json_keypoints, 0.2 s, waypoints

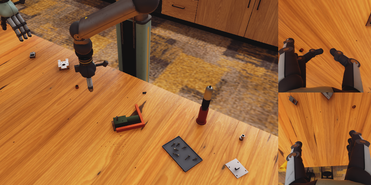R 557 -204 1076, 0 0 -100, 0 100 0, 126, tips 0 -75 145, 23 74 147, 0 74 147, -23 74 147. L 489 160 866, -3 -2 -100, 69 72 -4, 17, tips 0 24 142, 23 -86 142, 0 -11 139, -23 -86 142. Base. Camera 1128 845 1679, -61 -39 -69, -54 84 0
{"right": {"points": [557.4, -205.1, 1196.2, 557.2, -277.5, 1075.8, 557.1, -131.4, 1076.5], "thumb": [0.0, -75.3, 145.1], "index": [23.0, 73.6, 146.7], "middle": [0.0, 73.6, 146.7], "ring": [-23.0, 73.6, 146.7]}, "left": {"points": [493.4, 162.6, 985.7, 502.3, 173.3, 865.1, 476.7, 146.6, 866.5], "thumb": [0.0, 23.8, 141.7], "index": [23.0, -85.9, 141.8], "middle": [0.0, -11.0, 139.1], "ring": [-23.0, -85.9, 142.0]}, "base": [0.0, 0.0, 0.000]}

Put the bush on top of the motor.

{"right": {"points": [559.6, -230.0, 1199.2, 559.0, -303.1, 1079.2, 559.0, -157.0, 1079.2]}, "left": {"points": [464.8, 46.8, 936.8, 482.1, 66.5, 816.8, 446.9, 26.8, 816.9], "thumb": [0.0, 26.8, 128.7], "index": [23.0, -102.5, 128.9], "middle": [0.0, -24.3, 130.0], "ring": [-23.0, -101.9, 130.0]}, "base": [0.0, -0.1, 0.000]}
